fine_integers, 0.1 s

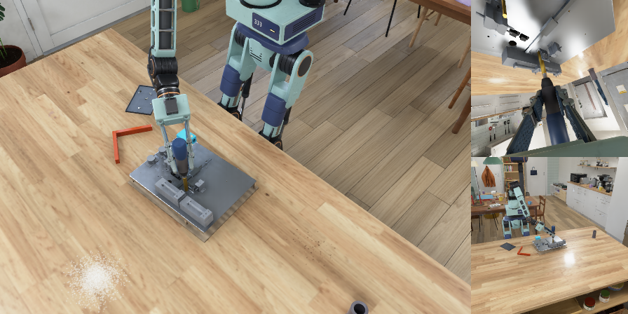R 631 297 923, 43 76 -50, -87 50 1, 29. Base. Camera 1014 911 1765, -45 -48 -75, -72 69 0
63073,29673,92295,-10744,18700,6361,2918,0,0,0

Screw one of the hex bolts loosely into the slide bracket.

62791,29665,92194,-10735,18662,6458,50,-2,1,2
